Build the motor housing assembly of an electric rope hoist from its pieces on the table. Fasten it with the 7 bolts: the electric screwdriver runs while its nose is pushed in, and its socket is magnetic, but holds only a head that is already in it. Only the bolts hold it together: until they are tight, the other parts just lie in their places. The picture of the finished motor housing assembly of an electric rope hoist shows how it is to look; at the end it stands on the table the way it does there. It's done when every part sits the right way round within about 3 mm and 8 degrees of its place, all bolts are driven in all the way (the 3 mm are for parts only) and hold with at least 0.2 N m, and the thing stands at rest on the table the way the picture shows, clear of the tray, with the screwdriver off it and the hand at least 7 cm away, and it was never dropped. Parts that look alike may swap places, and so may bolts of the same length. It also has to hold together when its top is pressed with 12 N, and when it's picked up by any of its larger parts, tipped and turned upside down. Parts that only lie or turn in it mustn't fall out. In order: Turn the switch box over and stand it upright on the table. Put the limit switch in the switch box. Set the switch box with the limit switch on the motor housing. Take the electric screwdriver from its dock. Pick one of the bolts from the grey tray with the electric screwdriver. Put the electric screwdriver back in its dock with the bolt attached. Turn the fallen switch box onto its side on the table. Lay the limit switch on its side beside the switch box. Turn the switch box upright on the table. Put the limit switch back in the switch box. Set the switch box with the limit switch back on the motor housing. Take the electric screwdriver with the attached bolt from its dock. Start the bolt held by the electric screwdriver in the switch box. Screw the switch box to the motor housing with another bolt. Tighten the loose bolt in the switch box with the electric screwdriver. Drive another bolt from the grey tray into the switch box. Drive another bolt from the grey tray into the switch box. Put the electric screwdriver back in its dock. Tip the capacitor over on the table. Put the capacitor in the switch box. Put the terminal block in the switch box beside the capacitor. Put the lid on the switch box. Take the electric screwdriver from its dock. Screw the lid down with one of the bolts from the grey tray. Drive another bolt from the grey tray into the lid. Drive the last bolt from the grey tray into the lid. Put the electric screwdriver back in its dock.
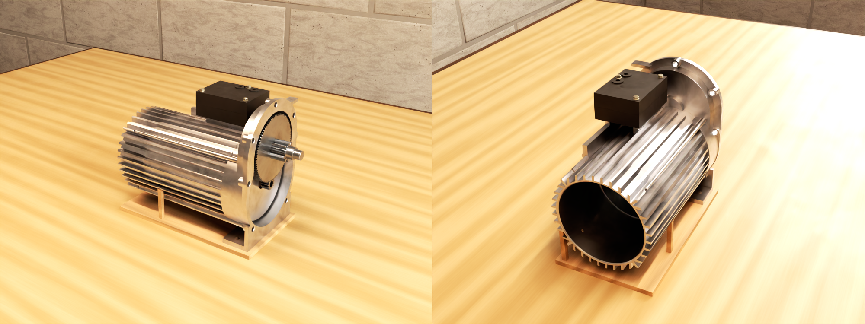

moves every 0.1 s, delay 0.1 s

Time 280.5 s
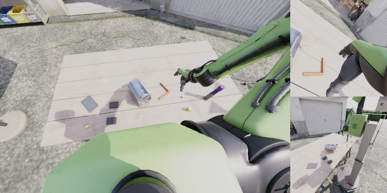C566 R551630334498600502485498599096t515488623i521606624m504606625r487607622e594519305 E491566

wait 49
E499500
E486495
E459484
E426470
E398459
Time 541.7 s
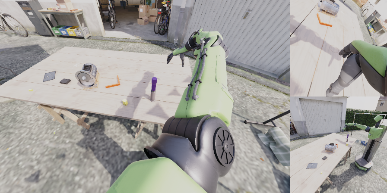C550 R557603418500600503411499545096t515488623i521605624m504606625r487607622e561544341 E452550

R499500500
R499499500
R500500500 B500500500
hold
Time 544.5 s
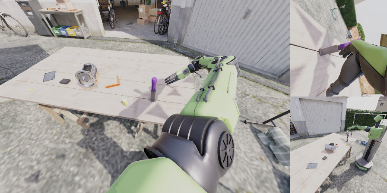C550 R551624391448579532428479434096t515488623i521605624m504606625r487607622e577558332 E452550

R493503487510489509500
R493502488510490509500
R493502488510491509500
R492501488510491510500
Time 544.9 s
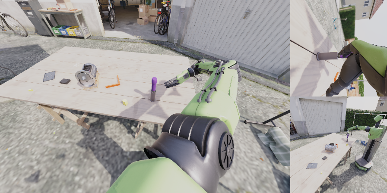C550 R547625386433566533442482420096t515488623i521605624m504606625r487607622e579561330 E452550

R492501488511491510500
R492500488511491510500
R492500488510492510500
R492499488510492510500
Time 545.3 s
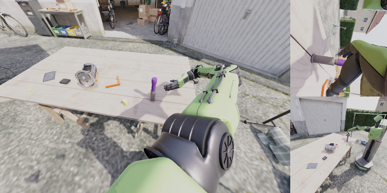C550 R543625381419549533457488411096t515488623i521605624m504606625r487607622e580565327 E452550

R492498488511493511500
R492497488511493511500
R493497489511494511500
R493497488511494511500
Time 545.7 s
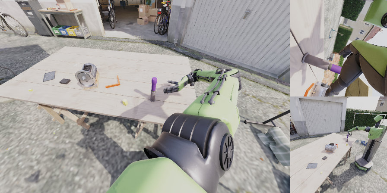C550 R539624376409530530468497405096t515488623i521605624m504606625r487607622e582568326 E452550

R493497489511495511500
R494497491509496509500
R496498493506497507500
R498499496
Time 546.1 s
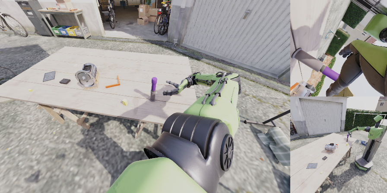C550 R536622371404511526475508403096t515488623i521605624m504606625r487607622e583571324 E452550

R499500498
hold
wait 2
R500502500
R500507500e500507500
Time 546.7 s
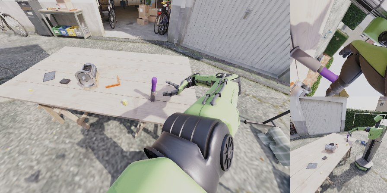C550 R535622370403507524476509403096t515488623i521605624m504606625r487607622e583571323 E452550

R500511500e500512500
R500510501
hold
R500500500501500500500
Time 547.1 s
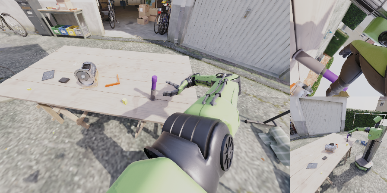C550 R536622370403507525476509403096t515488623i521605624m504606625r487607622e583571323 E452550

hold
R500500499
hold
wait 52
R497500500
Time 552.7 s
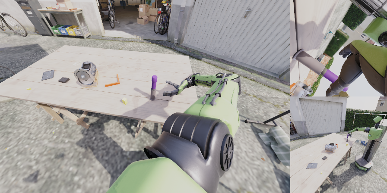C550 R536622370403507524476510403096t515488623i521605624m504606625r487607622e583571323 E452550

R484501504500502500500
R472502508500504500500
R474501508500504500500
R481500506500503500500
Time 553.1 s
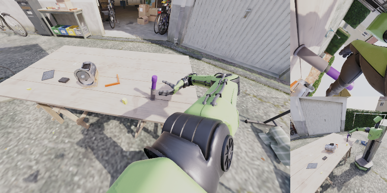C550 R528622372404507528473510404096t515488623i521605624m504606625r487607622e583572324 E452550

R484501505500503500500
R485501504500503500500
R485501504500503500500
R484501505500503500500
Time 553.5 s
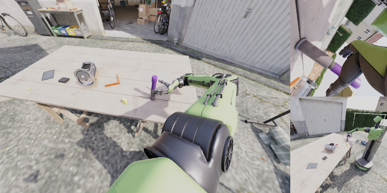C550 R521622375405507532469509405096t515488623i521605624m504606625r487607622e582573324 E452550

R484501506500504500500
R486501506500504500500
R491500503
R497500501
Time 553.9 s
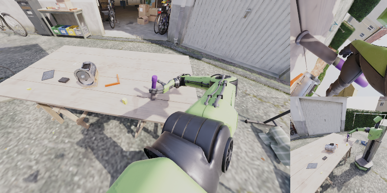C550 R514623377407507537463510407096t515488623i521605624m504606625r487607622e582574324 E452550

hold
hold
hold
hold
hold
R500500500500500500500
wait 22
R498500501
R491501503500502500500
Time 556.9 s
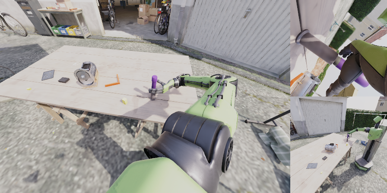C550 R514623377408507538463510408096t515488623i521605624m504606625r487607622e582574324 E452550

R484501505500505500500
R484501506500506500500
R487501506500505500500
R489501507500505500500
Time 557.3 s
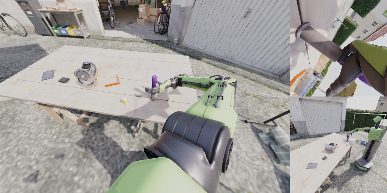C550 R508623380410507544457510410096t515488623i521605624m504606625r487607622e582575323 E452550

R490501507500505500500
R492501506500504500500
R494500504500503500500
R497500502
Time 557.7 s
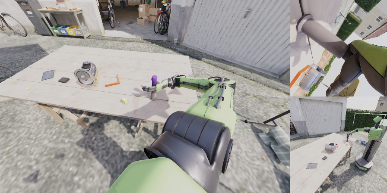C550 R505624383414507550451510413096t515488623i521605624m504606625r487607622e581577323 E452550

hold
hold
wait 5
Ri498500500m499489501r500495501
Ri496500499m500464491r500472499
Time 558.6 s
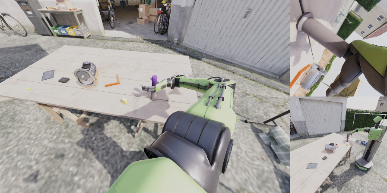C550 R504624383414507550450510414096t515488623i521605624m504606626r487606622e581577323 E452550

Ri495500499m501446468r501441477
Rm502454456r503444451
Ri498503499m502478466r505470449
Rm501494484
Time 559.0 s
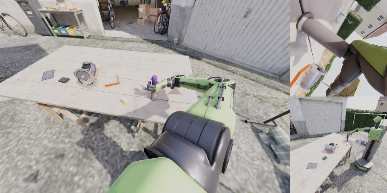C550 R504624383414507550450510414071t515488623i516602625m505546588r490542585e581577323 E452550

Ri499504498m500498493r500500489
Rm500499494r499502493
Rt500508502i500497501r499502493
Rt500511502i500495501r500502495
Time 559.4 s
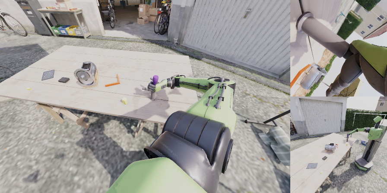C550 R504624383414507551450510414070t515488623i515603625m506543577r490539571e581577323 E452550

Rt500509501i500495500
Rt500505500i500502499
Rt500504500
Rt500505500i500507498
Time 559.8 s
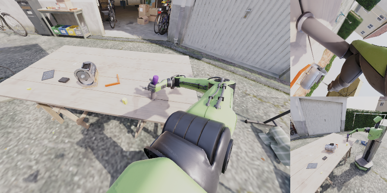C550 R504624383414507551450510414055t515499624i515596627m506543576r491539570e581577323 E452550

Rt500505500
Rt500504500
Rt500504500
Rt500504500
Rt500504500
Rt500504500
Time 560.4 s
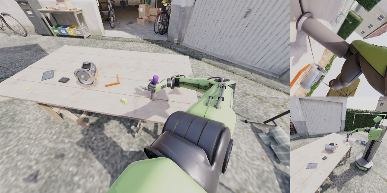C550 R504624383414507551450510414048t515508624i515599626m506543576r491539571e581577323 E452550

Rt500504500
hold
Rt500503500
Rt500503500
hold
Rt500502500
Rt500502500
hold
Rt500497500
Rt500505499i500494501r500501495
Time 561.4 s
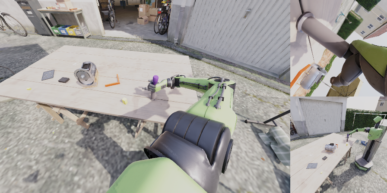C550 R504624383414507551450510414041t515515625i515599626m506543576r491539571e581577323 E452550

Rt501518497i501480503m500499496
Rt502531492i501468501
Rt502528491i501470498
Rt502522492i502476495m500500496r500501495
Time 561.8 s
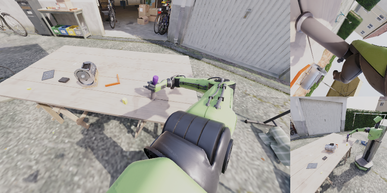C550 R504624383414507551450509414004t517538620i516573629m506541575r491537570e581578323 E452550

Rt502532490i505466481m500500496r500502495
Rt502526493i505471481r500502495
Rt502522493i504475485
Rt502519491i504473486r500502495
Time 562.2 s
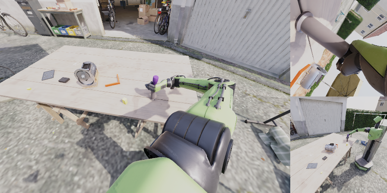C550 R504624384414507551449509414000t517558617i516563625m506541575r491537569e581578323 E452550

Rt502519490i505471486
Ri505469485
hold
Rt502518490
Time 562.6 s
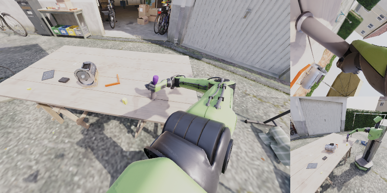C550 R504624384414507551450510414000t517560618i515565625m506541575r491537569e581577323 E452550

hold
Rt502519489
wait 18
R502496500
R502489500e500488500
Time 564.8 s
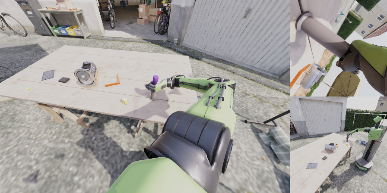C550 R504624384414507551450510414000t518561618i515566625m506542575r491537569e581578323 E452550

R502480500e500479500
R501473499e500473500
R500471498e500471500
R500475498e500473500
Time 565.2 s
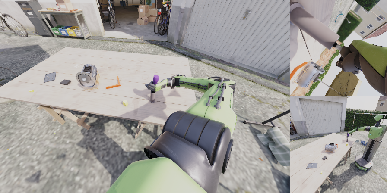C550 R504623384414506550451510414000t518561618i515566625m506541575r491537569e581578323 E452550

R500481499e501478499
R500489499499501499500
hold
hold
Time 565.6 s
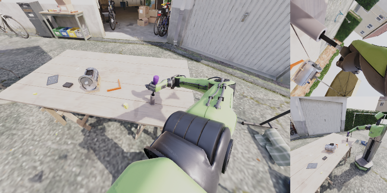C550 R504624383414507550450509414000t518561618i515566625m506541575r491537569e581577323 E452550

hold
hold
hold
hold
R500494500
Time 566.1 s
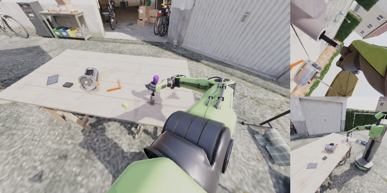C550 R504624383414507550450509414000t518561618i515566625m506541575r491537569e581577323 E452550

R500486500e500486500
R499479499e500479500
R499474498e500474500
R500473499e500473500
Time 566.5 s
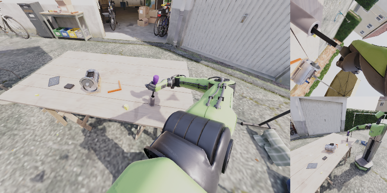C550 R504623383414507550450509414000t518561618i515566625m506541575r491537569e581578323 E452550

R500477499e500475499
R500483499e501481499
R500491499
hold
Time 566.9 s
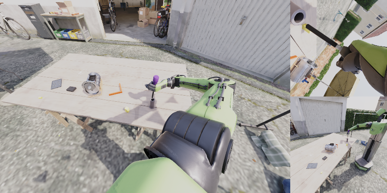C550 R504624383414507550450509414000t518561618i515566625m506541575r491537569e581578323 E452550

hold
hold
hold
hold
hold
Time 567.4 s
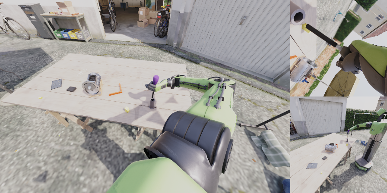C550 R504624383414507550450509414000t518561618i515566625m506541575r491537569e581577323 E452550

hold
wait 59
R500496500
R500493500
R500494499
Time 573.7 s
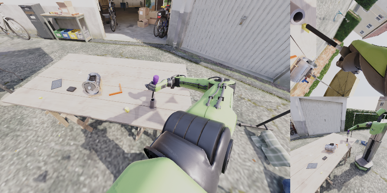C550 R504623383414507550450509414000t518561618i515566625m506541575r491537569e581577323 E452550

hold
hold
hold
hold
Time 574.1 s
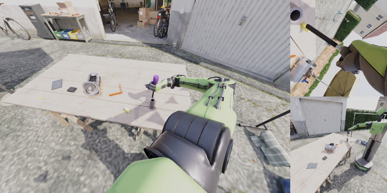C550 R504623383414507550451509414000t518561618i515566625m506541575r491537569e581577323 E452550

hold
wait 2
R497501500497502498500
R495502500493503497500
R492504501490505496500
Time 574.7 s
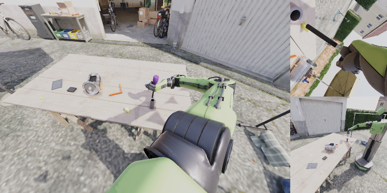C550 R504624383414508551450508414000t518561618i515566625m506541575r491537569e581577323 E452550

R489506502487507495500
R488507502486508495500
R489506501485508495500
R489505500485508495500
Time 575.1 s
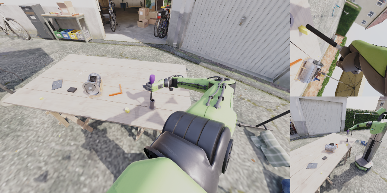C550 R500627384420523556442497419000t518561618i515566625m506541575r491537569e581577323 E452550

R490505500486508496500
R491505500486509496500
R491505499486509496500
R491504498486509497500
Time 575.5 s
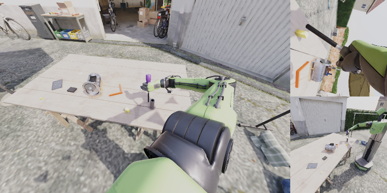C550 R496631384430540559431484429000t518561618i515566625m506541575r491537569e581575324 E452550

R491504498486510498500
R491504497486510498500
R492503496486510498500
R492502497487510498500
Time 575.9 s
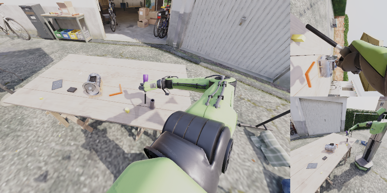C550 R492634383440555558421473445000t518561618i515566625m506541575r491537569e581575324 E452550

R493501497487510499500
R493501496487510499500
R493501495487511499500
R493501495487511500500
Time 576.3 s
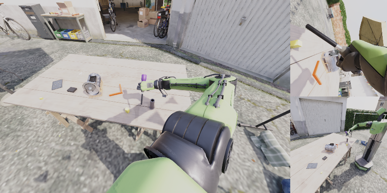C550 R489635382450568554413465464000t518561618i515566625m506541575r491537569e581573324 E452550

R494500495488511501500
R494499495488511501500
R494499494488511501500
R494499494488512501500
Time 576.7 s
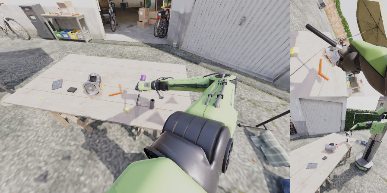C550 R487636379458577548410459487000t518561618i515566625m506541575r491537569e581573325 E452550

R495498494489512501500
R496498494489512502500
R496498493489512503500
R496497493490512503500
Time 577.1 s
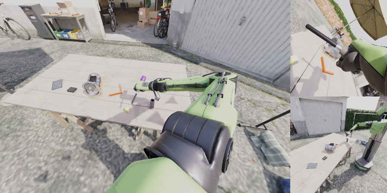C550 R485636376465584541410457512000t518561618i515566625m506541575r491537569e581571325 E452550

R496496493490513503500
R497496493490513503500
R498496493490513503500
R498495493491513504500
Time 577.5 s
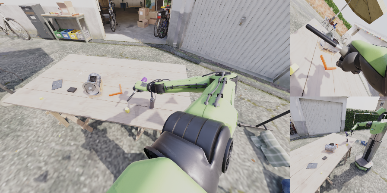C550 R483635373468589533417457536000t518561618i515566625m506541575r491537569e581571326 E452550

R498495492491513504500
R498495493493511504500
R499496495495509503500
R500497497497505501500
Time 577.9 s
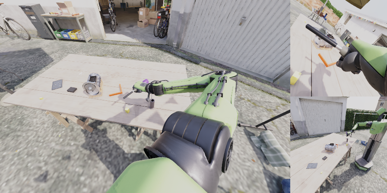C550 R482633370468591527429458556000t518561618i515566625m506541575r491537569e581570326 E452550

hold
R500499500500500500500
hold
hold
